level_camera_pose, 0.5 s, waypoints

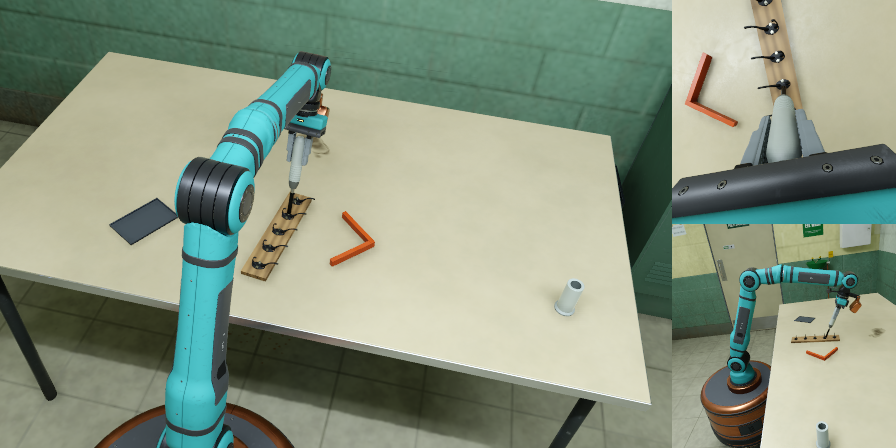R -41 1039 1273, -12 93 -34, -94 0 33, 30. Base. Camera 1199, 4 71 71, 100 -5 0
R490760568488593466406500533030 B500500500

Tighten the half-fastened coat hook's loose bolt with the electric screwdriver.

R490756568489594467406500534001
